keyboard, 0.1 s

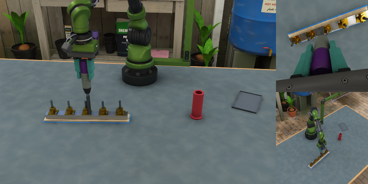R -186 474 953, 0 100 0, -98 0 19, 31. Camera 668, 0 50 87, 100 1 0

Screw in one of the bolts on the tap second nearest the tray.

> d3 r6 w1 x31
